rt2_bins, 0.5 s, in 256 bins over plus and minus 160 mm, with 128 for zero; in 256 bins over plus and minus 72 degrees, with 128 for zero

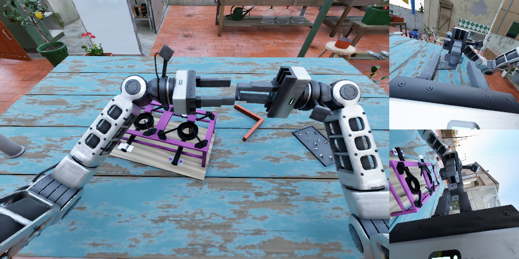R 420 -109 235, 10 99 -1, 1 1 100, 18. L 422 -76 237, -1 -100 2, -100 1 1, 58. Base. Head 0 50. Camera 117 0 460, 64 0 -77, 0 -100 0

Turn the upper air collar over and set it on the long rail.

0 128 128 128 128 128 128 255 128 116 126 128 128 128 213 128 128 128 128 128
